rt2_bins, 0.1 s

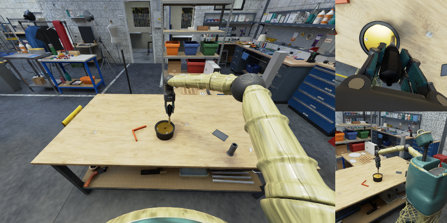R 888 7 227, -14 -2 -99, 16 -99 0, 34. Base. Camera 138 2 798, 79 2 -62, 3 -100 0

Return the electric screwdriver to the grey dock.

0 127 128 130 128 128 128 221 128 128 128
